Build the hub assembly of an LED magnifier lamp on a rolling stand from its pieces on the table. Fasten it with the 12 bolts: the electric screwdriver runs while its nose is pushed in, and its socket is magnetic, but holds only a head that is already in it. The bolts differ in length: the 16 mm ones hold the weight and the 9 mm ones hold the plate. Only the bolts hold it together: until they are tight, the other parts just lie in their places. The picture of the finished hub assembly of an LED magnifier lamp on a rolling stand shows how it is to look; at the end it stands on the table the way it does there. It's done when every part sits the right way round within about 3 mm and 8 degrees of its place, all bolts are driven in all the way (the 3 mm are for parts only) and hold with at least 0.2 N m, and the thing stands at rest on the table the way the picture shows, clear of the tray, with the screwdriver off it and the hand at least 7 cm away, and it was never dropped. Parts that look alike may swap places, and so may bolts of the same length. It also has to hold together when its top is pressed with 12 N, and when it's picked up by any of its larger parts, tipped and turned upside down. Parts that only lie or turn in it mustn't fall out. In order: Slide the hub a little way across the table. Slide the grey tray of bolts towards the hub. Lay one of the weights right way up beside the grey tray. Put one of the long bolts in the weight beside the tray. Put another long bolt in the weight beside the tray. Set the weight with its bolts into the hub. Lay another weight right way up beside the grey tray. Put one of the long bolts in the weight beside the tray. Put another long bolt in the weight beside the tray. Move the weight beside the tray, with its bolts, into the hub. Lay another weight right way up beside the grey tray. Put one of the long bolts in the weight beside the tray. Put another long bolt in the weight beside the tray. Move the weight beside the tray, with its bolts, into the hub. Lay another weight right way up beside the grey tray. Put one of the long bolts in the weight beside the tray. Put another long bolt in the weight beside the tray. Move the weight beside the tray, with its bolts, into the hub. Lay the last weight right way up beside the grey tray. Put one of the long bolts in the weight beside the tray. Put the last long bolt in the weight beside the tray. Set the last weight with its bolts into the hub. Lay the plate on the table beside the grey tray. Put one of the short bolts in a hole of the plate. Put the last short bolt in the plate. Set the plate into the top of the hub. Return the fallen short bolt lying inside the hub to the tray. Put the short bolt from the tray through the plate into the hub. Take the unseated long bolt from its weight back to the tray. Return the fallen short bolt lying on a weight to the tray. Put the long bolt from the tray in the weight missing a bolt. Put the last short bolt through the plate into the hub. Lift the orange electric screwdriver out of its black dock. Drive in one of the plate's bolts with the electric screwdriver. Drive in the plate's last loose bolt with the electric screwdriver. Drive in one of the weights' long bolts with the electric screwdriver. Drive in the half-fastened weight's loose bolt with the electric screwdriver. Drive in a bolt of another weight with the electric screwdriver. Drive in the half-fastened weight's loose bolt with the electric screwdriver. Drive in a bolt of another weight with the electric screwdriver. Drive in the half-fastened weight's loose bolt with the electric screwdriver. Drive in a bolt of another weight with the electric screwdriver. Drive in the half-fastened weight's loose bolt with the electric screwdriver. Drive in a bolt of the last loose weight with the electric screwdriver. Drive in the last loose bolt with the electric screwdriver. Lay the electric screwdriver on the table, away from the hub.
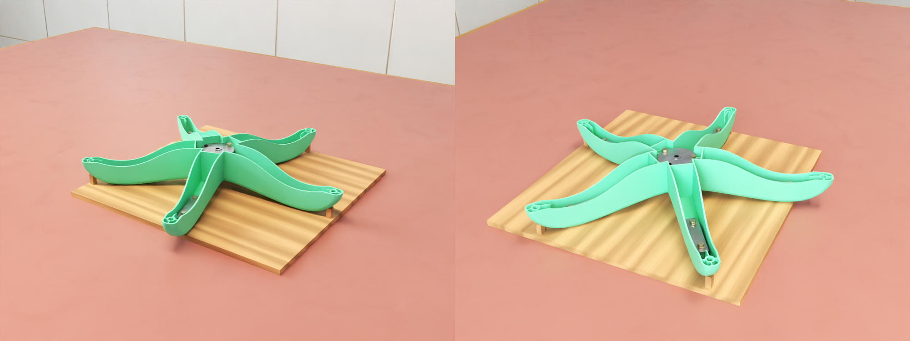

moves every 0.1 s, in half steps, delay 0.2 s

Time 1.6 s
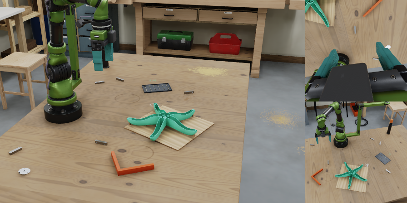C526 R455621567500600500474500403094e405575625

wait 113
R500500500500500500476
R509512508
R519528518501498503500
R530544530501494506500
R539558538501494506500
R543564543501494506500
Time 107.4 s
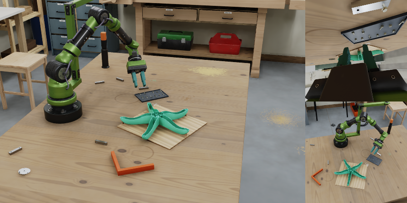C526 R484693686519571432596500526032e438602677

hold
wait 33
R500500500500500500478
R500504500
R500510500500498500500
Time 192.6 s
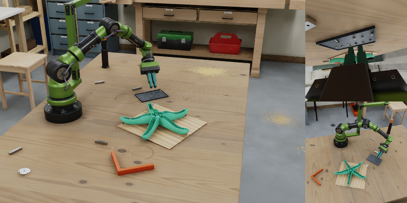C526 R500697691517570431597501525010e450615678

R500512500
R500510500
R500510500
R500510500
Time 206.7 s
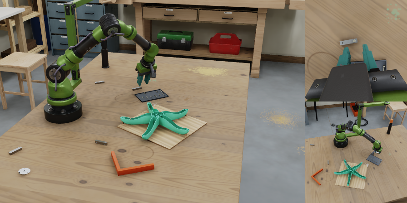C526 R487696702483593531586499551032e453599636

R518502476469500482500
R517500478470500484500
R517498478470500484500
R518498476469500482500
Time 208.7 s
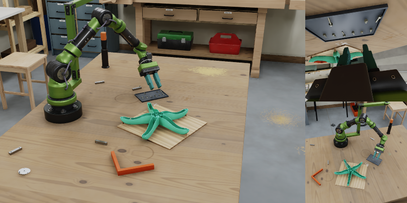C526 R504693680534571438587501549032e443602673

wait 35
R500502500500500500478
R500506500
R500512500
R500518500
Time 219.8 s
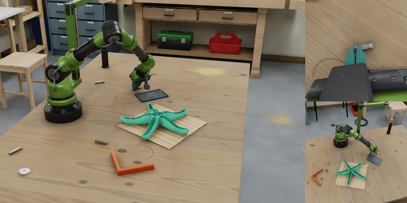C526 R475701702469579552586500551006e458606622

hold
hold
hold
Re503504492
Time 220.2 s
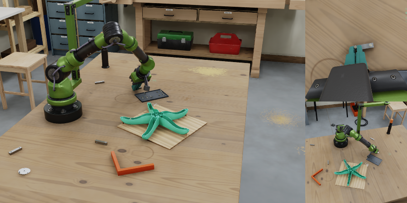C526 R475703702469579552586500551006e459607623

hold
hold
R500502500
R500504500
hold
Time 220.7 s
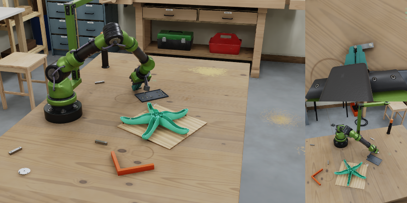C526 R475703702469579552586500551006e459608622

R500502500500500500515
R500500500500500500507
hold
hold
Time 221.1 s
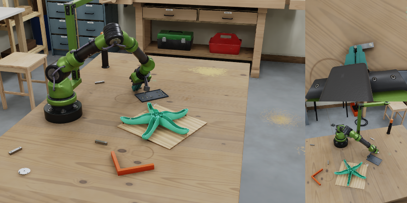C526 R475703702469579552586500551006e459608622

hold
hold
hold
hold
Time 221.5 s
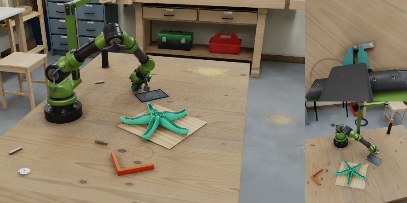C526 R475703702469579552586500551013e459608622

hold
hold
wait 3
Re504510486
R500496500
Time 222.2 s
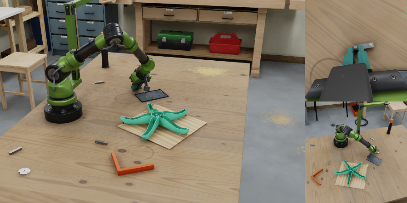C526 R475703702469579552586500551013e459608622

R500488500
R502480504502500501540
R507480512505500503540
R509484518509500504540
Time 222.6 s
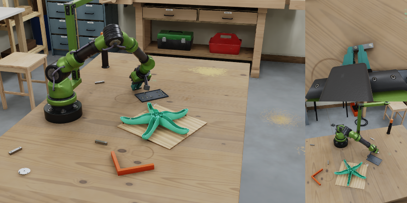C526 R476701702469579553586500551013e459608620

R511486519509500504540
R511488517507500504540
R506494509503500502527
R501500503502500501500
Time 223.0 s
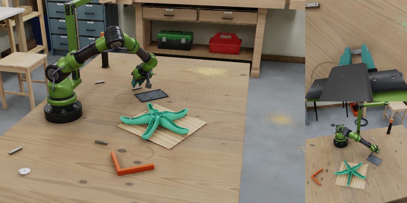C526 R478698706467575557586499551034e460610619

hold
hold
hold
hold
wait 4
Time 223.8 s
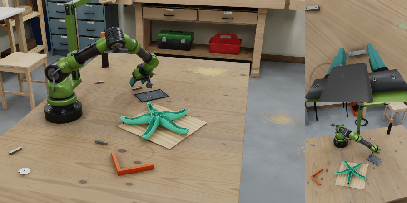C526 R478697706466574558586500551054e461612619

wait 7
R499500502500500500496
R496506507
R492510512
R494512508500500500506
R499512502
hold
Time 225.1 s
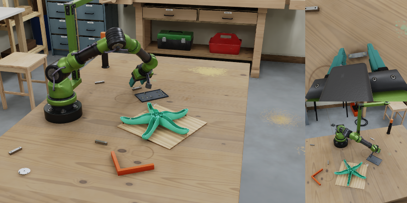C526 R477699708466574558586500551051e461612620

R500502500500500500496
hold
hold
hold
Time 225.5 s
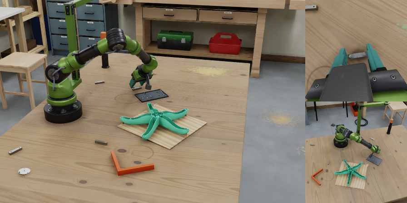C526 R477700708466574558586500551050e462613620

R500500500500500500496
hold
R500500500500500500496
hold
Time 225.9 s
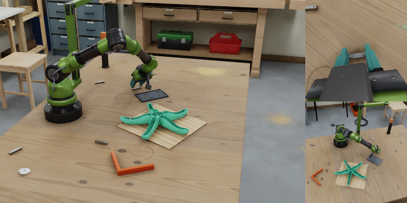C526 R477700708466574558586500551042e462613620

R500500500500500500496
hold
hold
hold
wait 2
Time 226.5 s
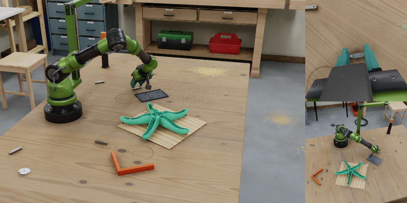C526 R477700708466574558586500551038e462613620

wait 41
Re509530472
hold
hold
hold
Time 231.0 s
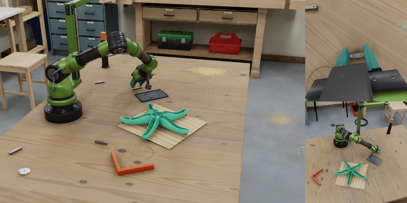C526 R477700708466574558586500551038e463616618

hold
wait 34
R500490500
R500468500
R503446495500502500500
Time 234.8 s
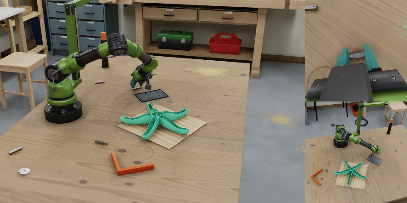C526 R477700708466574558586500551038e463617617

R509434487500506500500
R519430472499510502500
R531436451499516502500
R542450434501522503500
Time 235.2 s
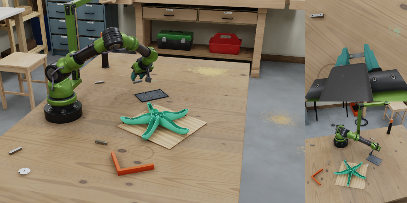C526 R478688706468574559588500548038e459610615

R547468423501526503500
R549482415499528504500
R548492414499528504500
R547500411499528502500
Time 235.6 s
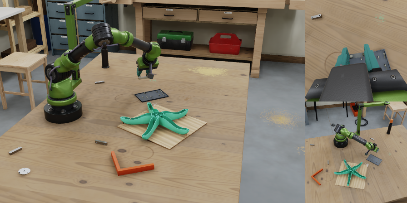C526 R488678691478574563595501532038e450604606

R546502410499530502500
R544500409499530504500
R544500409499528504500
R542500408499528502500
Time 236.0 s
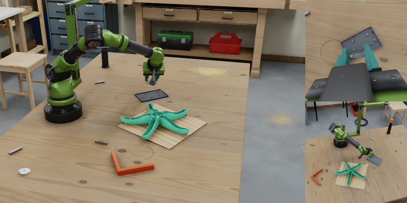C526 R498678671491574567599504510038e443603597

R539500406499528502500
R536500406501528503500
R535500405501528503500
R533500404501528503500
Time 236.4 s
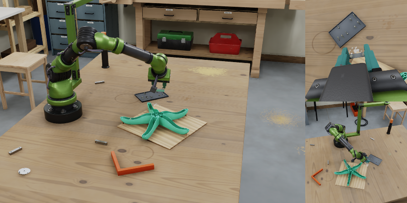C526 R507678650503574567599506488038e438603591

R531502403501528503500
R528502404501528503500
R527500402501528503500
R525504401501528503500
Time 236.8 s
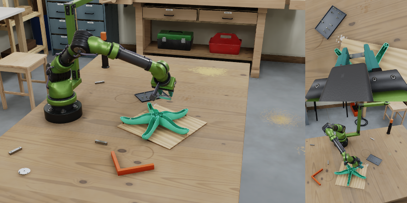C526 R515678629516574566594508467038e434605586

R525510401501526503500
R522520406502526501500
R518534411502526501500
R515542423500522500500
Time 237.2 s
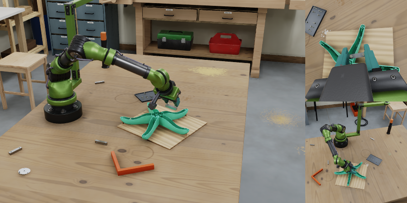C526 R520679607528574562585511449038e432609581

R511542445499516502500
R506532466499510502500
R503516485500504500500
hold
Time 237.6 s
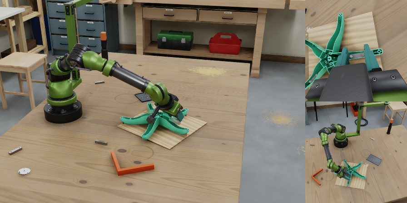C526 R523689592536574557576512437038e433616576

hold
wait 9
R502502501
R507506507
R509512511
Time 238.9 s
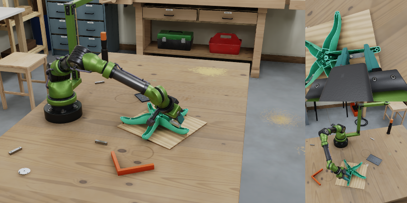C526 R523689591536574557576512436038e433617576

R506518509
R502522501
R500520500
R500516500
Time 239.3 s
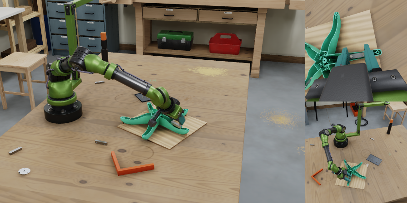C526 R525691593536574557576512436038e434618576

R500514500
R500510500
hold
hold
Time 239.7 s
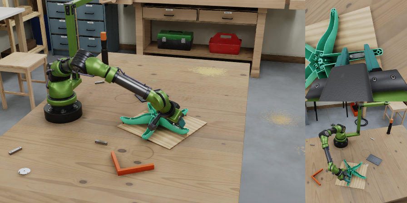C526 R525695593536573557576512436039e435621576

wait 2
Re506494506
R499502497500500500514
R500502500500500500506
R500502500
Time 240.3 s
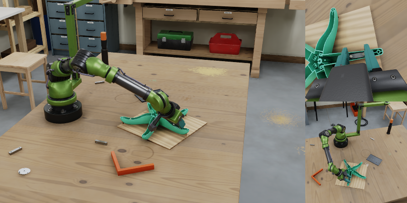C526 R525696593536573557576512436039e435620576

hold
hold
hold
hold
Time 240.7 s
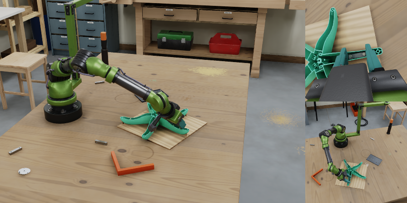C526 R525696593536573557576512436044e435620576

R499500502
hold
R501498503
hold
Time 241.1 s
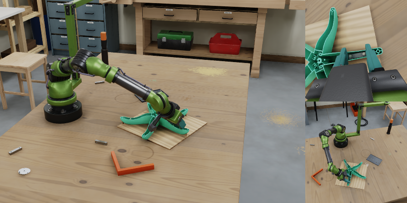C526 R525696593536573557576512436044e435620576

R502498501
hold
hold
hold
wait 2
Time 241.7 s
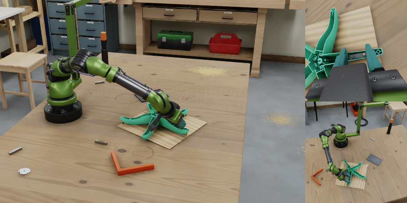C526 R525695593536573557576512436045e435620576

hold
hold
hold
hold
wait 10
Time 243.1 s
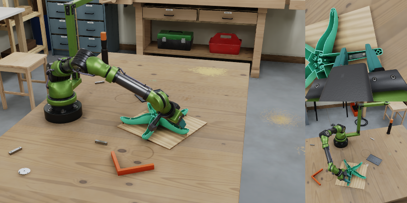C526 R525695593536573557576512436045e435620576

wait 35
R500484500
R498462499497500501539
R476458493493498503500
R444470487488494507500
R422486479483492511500
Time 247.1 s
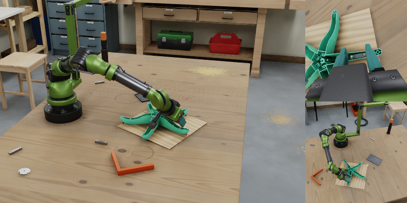C526 R524690593536574556576511436045e433615578

R410500476479490513500
R402506473477490513500
R401506472477490513500
R401506472478490512500
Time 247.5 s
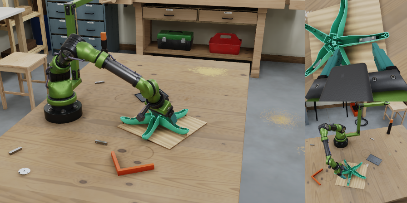C526 R509688589528582549579509439083e426606580

R401508472478490512500
R402506473477490513500
R402506473477490513500
R402506470476490511500
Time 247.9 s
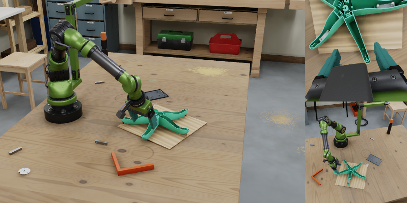C526 R485689582517593533583505444084e414592588

R402504470476490511500
R404504472475490512500
R405504473476490511500
R413512475479492510500
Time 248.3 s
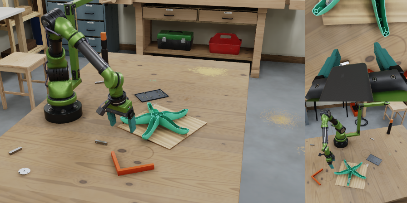C526 R466690576509598519586502449084e408586596

R425524479482494509500
R452538485487494506500
R482544495
R496534499
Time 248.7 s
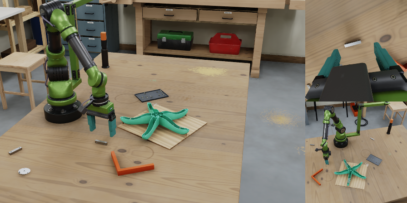C526 R446694570501600501589500454084e405581605

hold
hold
R502500501
Re507500504
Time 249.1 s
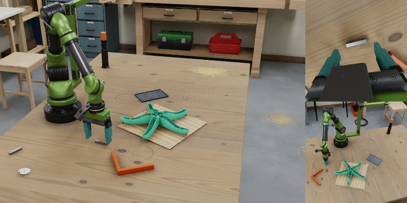C526 R444700570500600500589500455084e406582602

hold
hold
hold
hold
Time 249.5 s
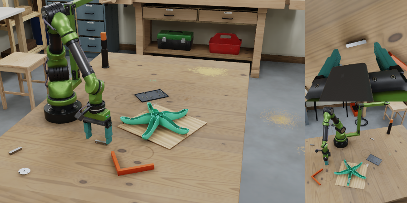C526 R445700570500600500589500455084e407582602

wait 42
R500500500497498501479
R503500499492494504500
R504504501488490507500
R503514499487490506500
R503524499491492503500
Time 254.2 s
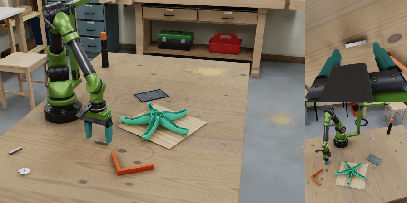C526 R445700570498600496591500458073e408582603

R502526501
R500520500
hold
R500502500500500500481
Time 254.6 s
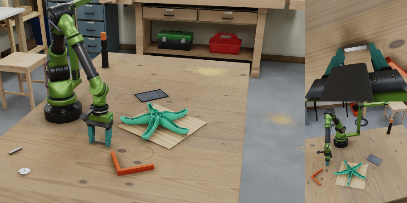C526 R445705570496600491593500462063e412584602

hold
hold
hold
hold
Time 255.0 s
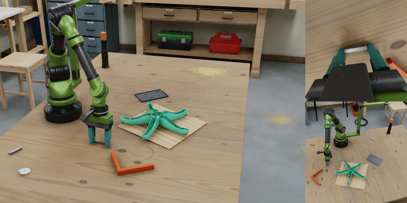C526 R445706570496600491593500462052e413584601

hold
hold
R500500500500500500504
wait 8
Re509498508
hold
hold
hold
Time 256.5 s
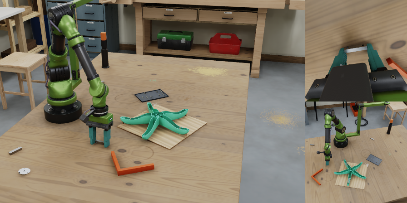C526 R445706570496600491593500462051e414584602

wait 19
R500486500
R500462500
R513444506497498501500
R530434516493494503500
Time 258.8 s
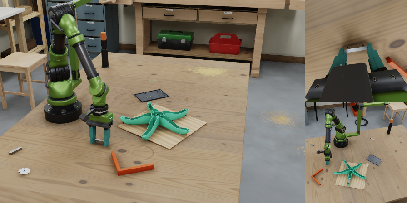C526 R445702570496599491593500462051e412582605

R548438529489490505500
R563452542487486506500
R569470551485482504500
R572484558483482503500
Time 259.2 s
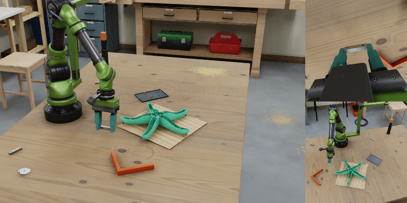C526 R453690575495599484595500468051e410578614

R571492562482482505500
R570496568482482505500
R566498571482482502500
R559500573483482501500
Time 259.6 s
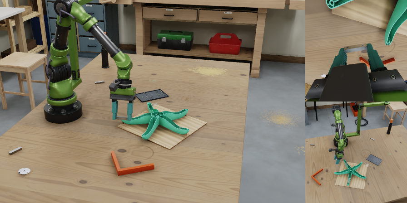C526 R471686590494595469598500483051e418579620

R556498578484482502500
R551498582484482502500
R544498585483482501500
R538498588484482499500
